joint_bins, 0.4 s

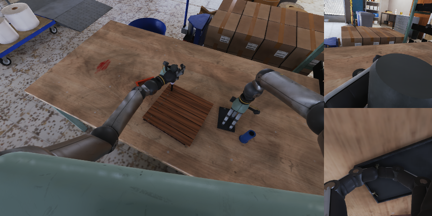R joints 63 35 -87 49 -67 -8 -51, 592 -354 5, -1 1 -100, -90 44 1, 0, tips 0 -9 128, 23 96 135, 0 6 130, -23 96 135. L joints 27 1 -16 55 -26 13 95, 762 -17 192, 77 -64 3, -64 -77 2, 0, tips 0 2 139, 23 31 53, 0 17 77, -23 34 48. Torso joints 817. Base. Camera 122 8 768, 51 7 -86, 14 -99 0

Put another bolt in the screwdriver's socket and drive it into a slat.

128 128 128 128 128 128 128 5 128 127 128 128 128 128 128 130 128 128 130 127 128 128 128 128 128 128 128 0 128 124 126 128 128 128 128 128 128 128 128 128 128 128 128 128
